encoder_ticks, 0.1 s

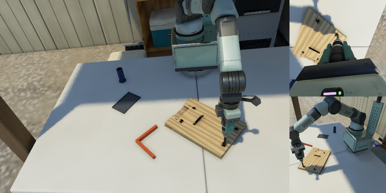R joints -20 59 -17 69 18 55 81, 600 91 915, 0 0 -100, 98 18 0, 36. Camera 1205 -51 1654, -72 -19 -67, -10 98 -16
1817,2722,1855,2828,2250,2671,2966,36

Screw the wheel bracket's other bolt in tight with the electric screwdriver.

1817,2725,1856,2830,2251,2667,2965,0
